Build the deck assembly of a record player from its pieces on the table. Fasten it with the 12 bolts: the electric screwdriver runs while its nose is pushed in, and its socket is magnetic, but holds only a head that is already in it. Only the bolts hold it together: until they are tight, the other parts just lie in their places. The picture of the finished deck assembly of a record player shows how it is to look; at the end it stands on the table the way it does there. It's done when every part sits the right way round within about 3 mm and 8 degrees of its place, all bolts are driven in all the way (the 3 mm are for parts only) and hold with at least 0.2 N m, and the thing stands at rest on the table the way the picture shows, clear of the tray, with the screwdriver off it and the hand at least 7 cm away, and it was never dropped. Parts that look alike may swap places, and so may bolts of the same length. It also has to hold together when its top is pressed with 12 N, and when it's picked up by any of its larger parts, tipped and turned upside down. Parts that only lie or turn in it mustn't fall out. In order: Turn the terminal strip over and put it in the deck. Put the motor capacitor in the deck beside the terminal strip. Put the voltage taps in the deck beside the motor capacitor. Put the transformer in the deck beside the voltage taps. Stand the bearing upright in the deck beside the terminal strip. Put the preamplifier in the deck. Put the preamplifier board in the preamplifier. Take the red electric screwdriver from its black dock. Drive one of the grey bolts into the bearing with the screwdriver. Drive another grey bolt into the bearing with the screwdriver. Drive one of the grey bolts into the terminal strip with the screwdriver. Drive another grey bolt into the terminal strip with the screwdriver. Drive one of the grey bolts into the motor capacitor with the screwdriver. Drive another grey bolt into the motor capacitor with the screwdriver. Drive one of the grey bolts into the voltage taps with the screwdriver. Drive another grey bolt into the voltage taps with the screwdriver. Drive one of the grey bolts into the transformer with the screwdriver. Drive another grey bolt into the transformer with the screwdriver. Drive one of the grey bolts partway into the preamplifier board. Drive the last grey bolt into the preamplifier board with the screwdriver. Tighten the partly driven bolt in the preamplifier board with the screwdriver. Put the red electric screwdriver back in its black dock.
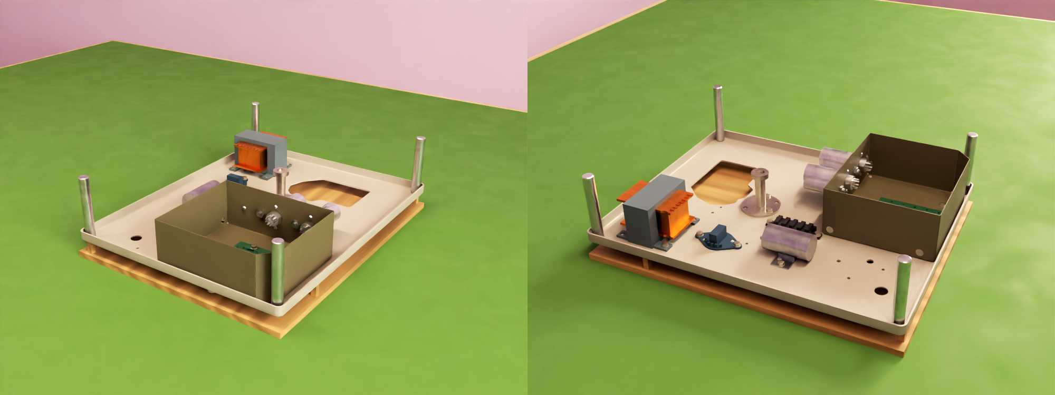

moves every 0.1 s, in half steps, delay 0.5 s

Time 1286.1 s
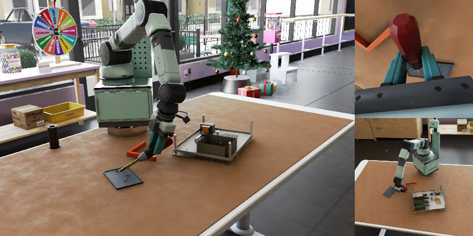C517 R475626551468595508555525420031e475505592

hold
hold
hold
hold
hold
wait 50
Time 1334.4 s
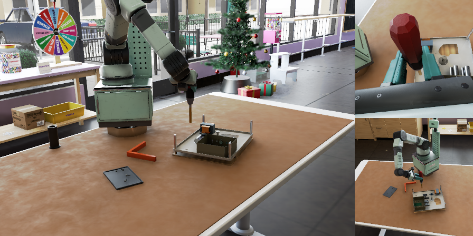C517 R509578597525556579595500470031e448491588

R432504423500510500500
R428506422500508500500
R432510423500508500500
R430512423500508500500
R432514423502508501500
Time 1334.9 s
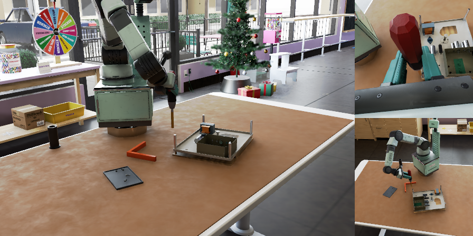C517 R491577577531556577593500463031e436493584

R432518423502508501500
R435524426501510498500
R435530426501510498500
R439538427502510499500
R447544438502508499500
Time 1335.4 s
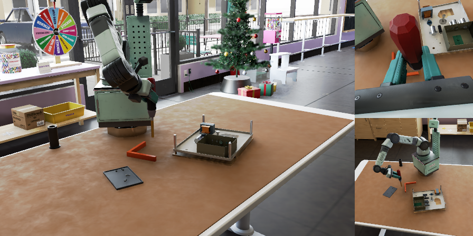C517 R472579557536556574590500456031e427501578

R462548456500508500500
R480544476500506500500
R494528490
hold
hold
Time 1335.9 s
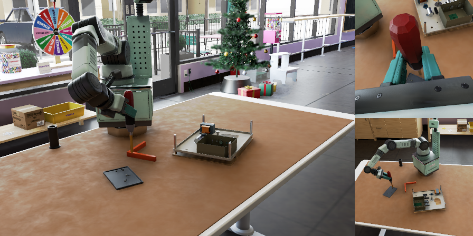C517 R455587538543555572586500449031e421520570

hold
hold
hold
hold
hold
